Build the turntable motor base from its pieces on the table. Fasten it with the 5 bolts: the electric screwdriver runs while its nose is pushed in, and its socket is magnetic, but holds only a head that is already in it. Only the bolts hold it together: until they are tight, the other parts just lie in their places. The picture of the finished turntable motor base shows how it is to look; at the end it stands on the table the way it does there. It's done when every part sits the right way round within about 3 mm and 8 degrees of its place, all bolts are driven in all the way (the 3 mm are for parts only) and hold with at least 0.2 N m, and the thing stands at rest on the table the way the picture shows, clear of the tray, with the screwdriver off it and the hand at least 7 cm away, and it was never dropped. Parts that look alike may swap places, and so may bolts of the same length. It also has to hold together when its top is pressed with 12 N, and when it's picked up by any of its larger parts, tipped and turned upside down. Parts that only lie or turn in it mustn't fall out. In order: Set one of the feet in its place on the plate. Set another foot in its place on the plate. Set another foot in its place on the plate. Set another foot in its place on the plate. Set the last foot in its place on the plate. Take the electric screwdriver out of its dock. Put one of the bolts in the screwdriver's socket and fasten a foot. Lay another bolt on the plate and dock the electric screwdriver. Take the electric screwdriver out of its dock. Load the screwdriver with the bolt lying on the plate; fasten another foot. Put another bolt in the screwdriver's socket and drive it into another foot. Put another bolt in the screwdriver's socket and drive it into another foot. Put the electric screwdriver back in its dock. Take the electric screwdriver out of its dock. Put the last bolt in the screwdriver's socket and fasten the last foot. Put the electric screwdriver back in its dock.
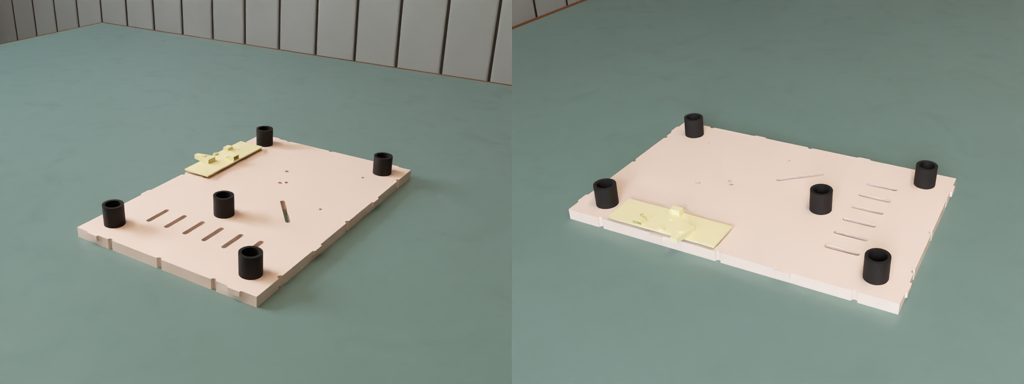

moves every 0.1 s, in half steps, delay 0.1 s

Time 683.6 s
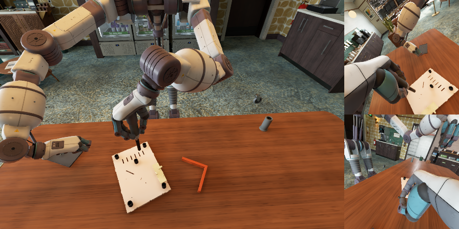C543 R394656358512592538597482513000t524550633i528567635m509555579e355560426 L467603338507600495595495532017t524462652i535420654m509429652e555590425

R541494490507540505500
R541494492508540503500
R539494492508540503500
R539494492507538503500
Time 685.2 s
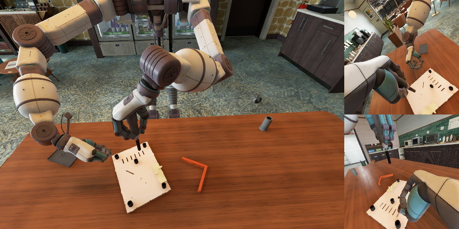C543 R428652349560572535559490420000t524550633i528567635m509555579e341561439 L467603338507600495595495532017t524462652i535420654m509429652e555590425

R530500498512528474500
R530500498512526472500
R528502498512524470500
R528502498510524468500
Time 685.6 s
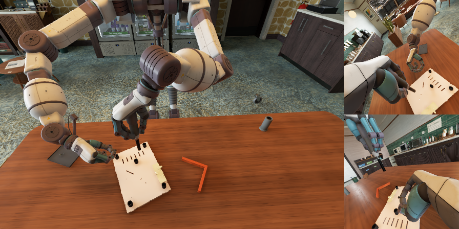C543 R434651348576558529544489411000t524550633i528567635m509555579e340567443 L467603338507600495595495532017t524462652i535420654m509429652e555590425

R526504498510524468500i502491494
R528504498510524468500
R528502498510524468500
R530502498511522466500
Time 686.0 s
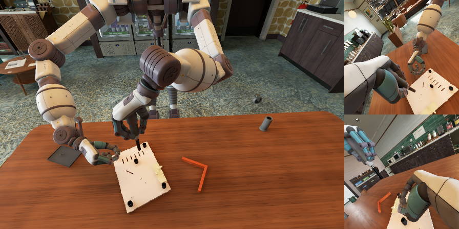C543 R441650347591536518524488404000t524550633i528567635m509555579e341581450 L467603338507600495595495532017t524462652i535420654m509429652e555590425

R530502498511522466500
R532502497510524468500e518564530
R532504499510524468500
R533504501512522468500
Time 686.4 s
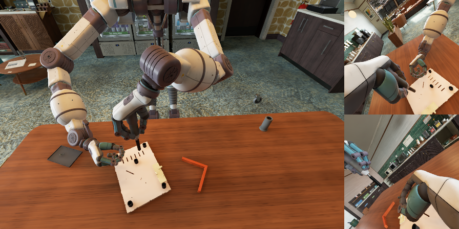C543 R447650345599514505506492401000t524550633i528567635m509555579e345593455 L467603338507600495595495532017t524462652i535420654m509429652e555590425

R530504500512524468500
R532500499510524468500
R536498501510522468500
R542490500510522468500
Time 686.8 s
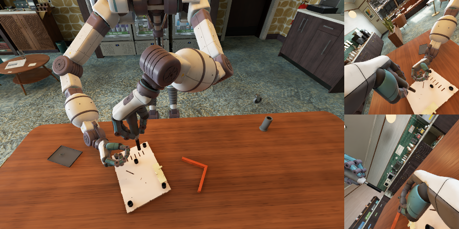C543 R452649344600495492492499400000t524550633i528567635m509555579e349604461 L467603338507600495595495532017t524462652i535420654m509429652e555590425

R548480495508518475500
R550468495504512485500
R543460492
R532470495
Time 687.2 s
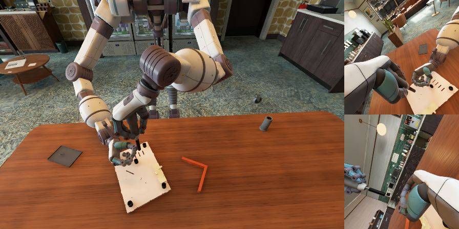C543 R461643343596479480481506402000t524550633i528567635m509555579e358616467 L467603338507600495595495532017t524462652i535420654m509429652e555590425

R518482495t501506497
hold
hold
hold
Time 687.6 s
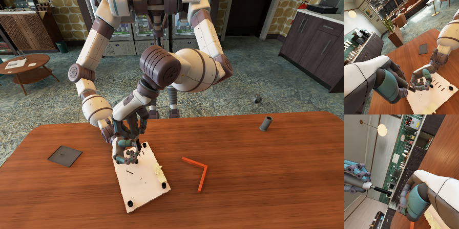C543 R465641342595479479480506402000t524550633i528567635m509555579e359617467 L467603338507600495595495532017t524462652i535420654m509429652e555590425

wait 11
L495504505502500500500
L490512512504500499500
L486518514504500501500
L490516512504500501500
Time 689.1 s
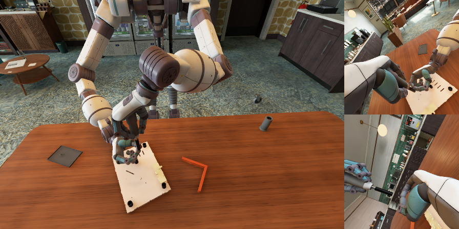C543 R465641342595479479480506402000t524550633i528567635m509555579e359617467 L465605340507600496595494532017t524462652i535420654m509429652e554592426

L493510507
L499508504
R502498502
hold
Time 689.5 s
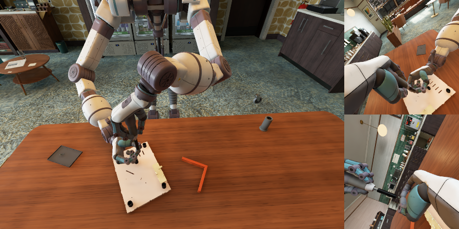C543 R465640342595479479480506402000t524550633i528567635m509555579e359617467 L464607341506600498595495531017t524462652i535420654m509429652e554593426

hold
Ri502491493
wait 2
Rt500506498
hold
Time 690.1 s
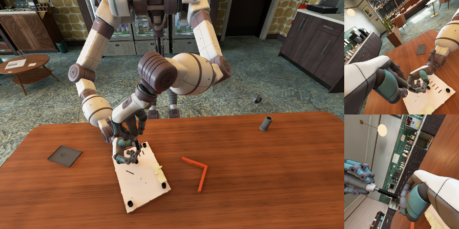C543 R465640342595479479480506402000t524550633i528567635m509555579e359617467 L464608341506600498595495532017t524462652i535420654m509429652e554593426

hold
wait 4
L498500498
L497500496
L499502496
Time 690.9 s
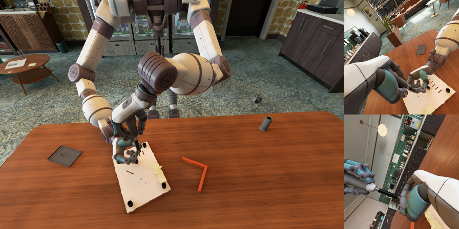C543 R465640342595479479480506402000t524550633i528567635m509555579e359617467 L464608341506600498595495532017t524462652i535420654m509429652e554593426

hold
R500500500 L500502500
L500502502
L500502502
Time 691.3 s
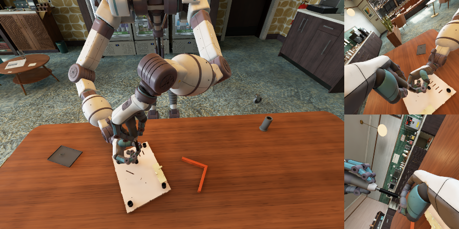C543 R465640342595479479480506402000t524550633i528567635m509555579e359617467 L464609340506600498595495532017t524462652i535420654m509429652e553593426

R500498500t501505498i502492494 L500498500
Rt500502499i501495496m500500501 L500496500
Ri501497498m500500503
Rt500501500m500499505
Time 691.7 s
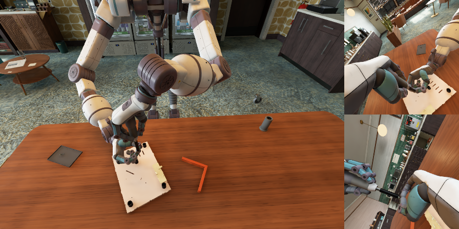C543 R465640342595479479480506402000t524550633i528567635m509555579e359617467 L464609340506600498595495532017t524462652i535420654m509429652e553593426

Rm500499505
Rt501502500
Rt501503499i501496497
Ri501495497
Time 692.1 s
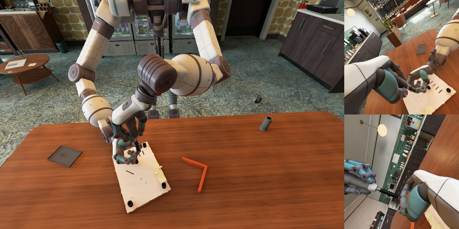C543 R465640342595479479480506402000t524550633i528567635m509554585e359617467 L464609340506600498595495532017t524462652i535420654m509429652e553593426

Rt501504499m500500499
Rt501504498i501494496m500500498 L500500502
Rt501505498 L500500502500492500500
Rt501506498i501493496m500501498 L502502502500480500500
Rt501506497i501492495m500501498 L502500502500468500500
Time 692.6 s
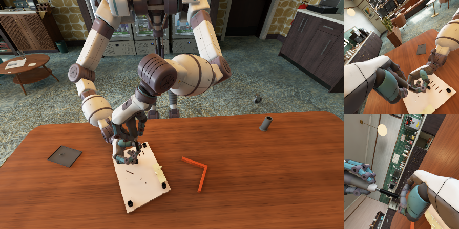C543 R465640342595479479480506402000t524550633i528567635m509554583e359617467 L464609340507600498594495535017t524462652i535420654m509429652e554594427

Rm500501498 L502500502500462500500
Rt501507497i501491495m500500498 L500498502500460500500
Rt502507497m500500498 L500500502500460500500
Rm500500498 L500500502500460500500
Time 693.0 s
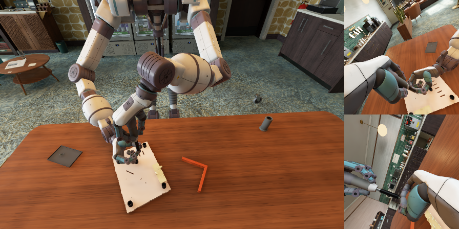C543 R465640342595479479480506402000t523550633i528567635m509555581e359617467 L465609341507600500581494558017t524462652i535420654m509429652e555597429

Ri502491494 L500500502498462498500
L501498504498462498500
L501498504500460500500
L500500502500460500500
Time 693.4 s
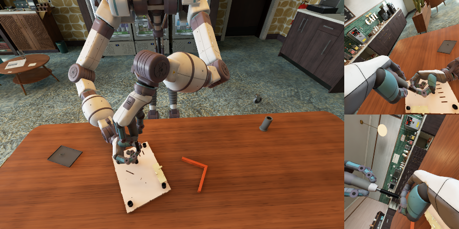C543 R465640342595479479480506402000t524550633i528566635m509556579e359617467 L465609341507600502562495578017t524462652i535420654m509429652e553600431

L500500502500460500500
L500500502500462498500
L500498502500464498500e492498497
L500498502500470498500e503488492
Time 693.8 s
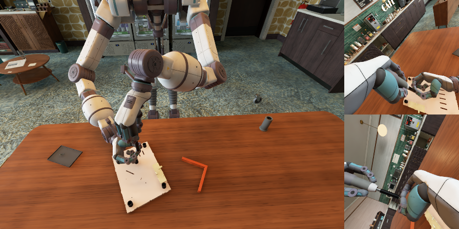C543 R465640342595479479480506402000t524550633i528566635m509556579e359617467 L465609341505600504541494591017t524462652i535420654m509429652e551602432

L500498502500476498500e509484491
L500498502500484500500
L500496500500490500500
L500496500
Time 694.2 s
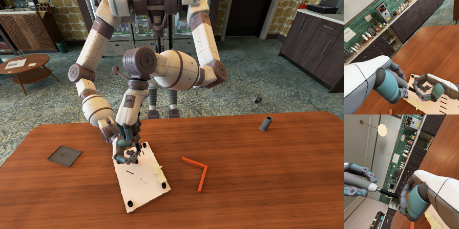C543 R465640342595479479480506402000t524550633i528566635m509556579e359617467 L465609342505600504524494597017t524462652i535420654m509429652e551600430

hold
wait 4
Lt502468487
L500496500
L500494500
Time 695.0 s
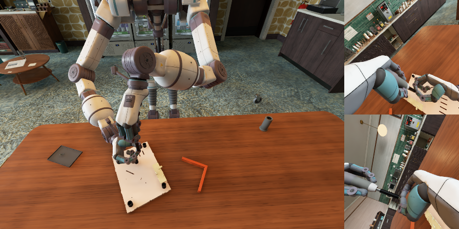C543 R465640342595479479480506402000t524550633i528566635m509556579e359617467 L465609342505600505523494597017t524462652i535420654m509429652e551600430

hold
hold
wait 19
L498498502500498498500
L496498503497500496500
